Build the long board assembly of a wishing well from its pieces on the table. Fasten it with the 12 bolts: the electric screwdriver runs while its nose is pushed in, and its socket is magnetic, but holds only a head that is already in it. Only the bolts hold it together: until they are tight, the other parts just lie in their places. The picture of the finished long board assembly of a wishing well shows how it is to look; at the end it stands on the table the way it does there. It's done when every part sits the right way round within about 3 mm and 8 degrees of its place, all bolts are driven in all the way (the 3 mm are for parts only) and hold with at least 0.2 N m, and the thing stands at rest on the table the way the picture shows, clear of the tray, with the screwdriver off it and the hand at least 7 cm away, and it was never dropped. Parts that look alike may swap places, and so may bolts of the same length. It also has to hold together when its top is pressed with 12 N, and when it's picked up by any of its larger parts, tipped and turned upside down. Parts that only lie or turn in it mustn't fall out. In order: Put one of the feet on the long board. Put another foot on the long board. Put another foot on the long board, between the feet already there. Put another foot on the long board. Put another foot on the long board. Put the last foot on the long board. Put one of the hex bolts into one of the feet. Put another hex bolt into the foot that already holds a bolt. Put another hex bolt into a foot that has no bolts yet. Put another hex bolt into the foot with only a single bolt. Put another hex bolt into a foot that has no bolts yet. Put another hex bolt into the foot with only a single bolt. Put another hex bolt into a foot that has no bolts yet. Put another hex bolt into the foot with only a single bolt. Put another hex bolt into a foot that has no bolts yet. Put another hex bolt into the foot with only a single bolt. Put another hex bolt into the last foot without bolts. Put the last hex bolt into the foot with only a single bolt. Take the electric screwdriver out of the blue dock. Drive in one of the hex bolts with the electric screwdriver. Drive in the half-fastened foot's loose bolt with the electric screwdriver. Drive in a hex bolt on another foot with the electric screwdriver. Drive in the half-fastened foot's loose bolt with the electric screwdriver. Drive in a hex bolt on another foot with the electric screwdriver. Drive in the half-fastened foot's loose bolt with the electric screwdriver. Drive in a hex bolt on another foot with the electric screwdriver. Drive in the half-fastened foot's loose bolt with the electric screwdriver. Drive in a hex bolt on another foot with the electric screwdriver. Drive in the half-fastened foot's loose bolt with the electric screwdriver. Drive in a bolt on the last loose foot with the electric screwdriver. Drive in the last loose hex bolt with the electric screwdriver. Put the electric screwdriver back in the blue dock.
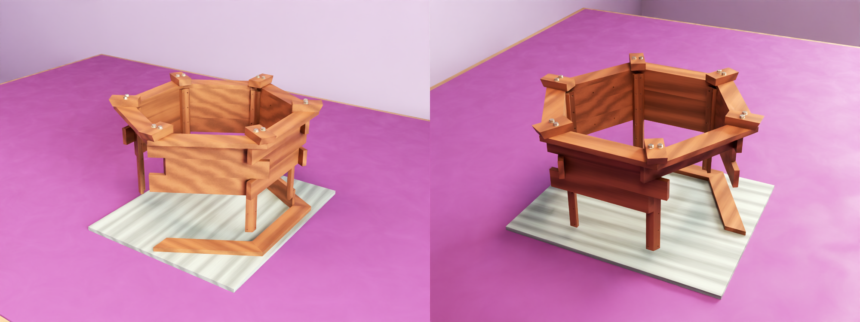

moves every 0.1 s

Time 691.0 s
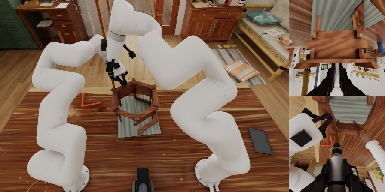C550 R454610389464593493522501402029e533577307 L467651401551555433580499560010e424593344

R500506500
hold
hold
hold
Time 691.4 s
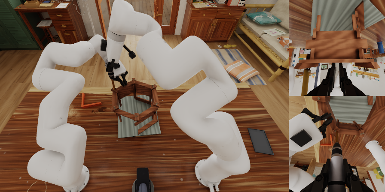C550 R454610389464593493522501402029e533577306 L467651401551555433580499560010e424593344

R500506500
hold
R499507500
hold
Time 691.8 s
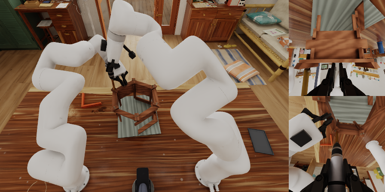C550 R454611389465593493522501402029e533577306 L467651401551555433580499560010e424593344

R499507500
hold
hold
R500507500
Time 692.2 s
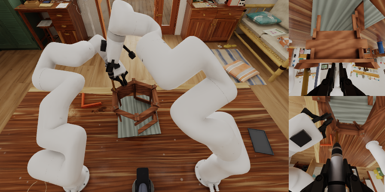C550 R454611389465593493522501402029e532577306 L467651401551555433580499560010e424593344

hold
hold
R499506500500500499500
hold
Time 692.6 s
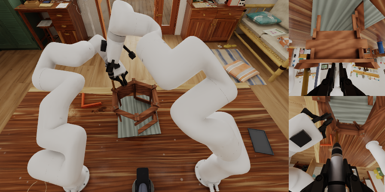C550 R454611389465593493522501402029e532577306 L467651401551555433580499560010e424593344

hold
R500507501
hold
hold
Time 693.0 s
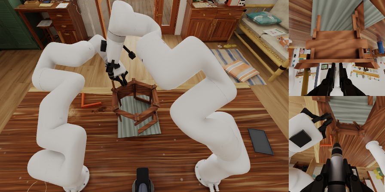C550 R454611389465593493522501402029e532578306 L467651401551555433580499560010e424593344

R500506500
hold
R500506500
hold
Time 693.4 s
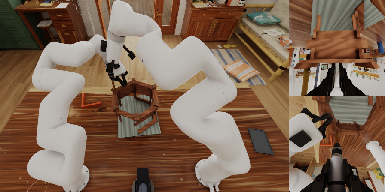C550 R454611389465593493522501402029e532577306 L467651401551555433580499560010e424593344

hold
hold
R500506500
R500507500
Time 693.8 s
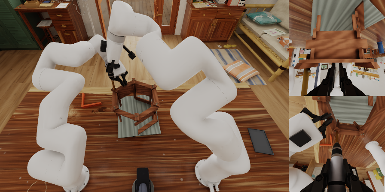C550 R454611389465593493523501403029e532577306 L467651401551555433580499560010e424593344

R500507501
hold
hold
hold
hold
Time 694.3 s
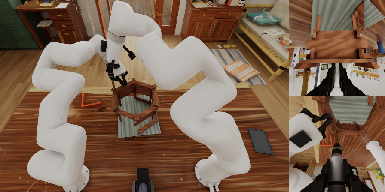C550 R454611389465593493522501402029e532578306 L467651401551555433580499560010e424593344

hold
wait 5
R500504500500498499500
R501502500500496499500
R501500500500495499500
